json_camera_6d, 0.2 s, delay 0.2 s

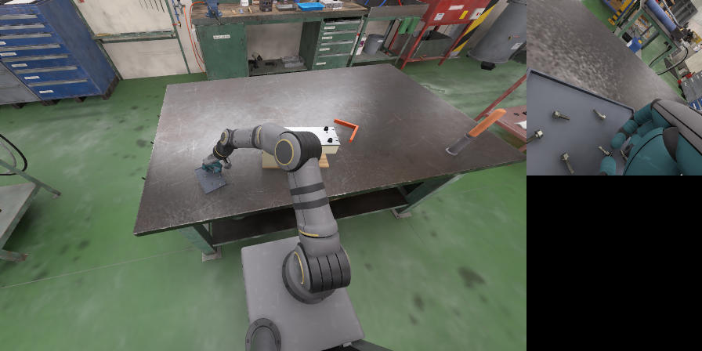R -221 -16 787, 0 60 80, -100 -5 5, 5, tips 14 26 90, 15 52 92, 5 37 62. Base. Camera 1391, 0 -59 -81
{"arm": {"position": [-0.221, -0.016, 0.787], "rotation": [-0.072, 0.800, -0.596, -0.997, -0.055, 0.046], "gripper": 0.005, "thumb": [0.014, 0.026, 0.090], "index": [0.015, 0.052, 0.092], "middle": [0.005, 0.037, 0.062]}, "base": [0.000, 0.000, 0.000]}

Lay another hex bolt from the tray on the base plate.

{"arm": {"position": [-0.222, -0.012, 0.789], "rotation": [-0.072, 0.799, -0.597, -0.997, -0.055, 0.047], "gripper": 0.005, "thumb": [0.014, 0.027, 0.090], "index": [0.014, 0.052, 0.092], "middle": [0.005, 0.037, 0.063]}, "base": [0.000, 0.000, 0.000]}
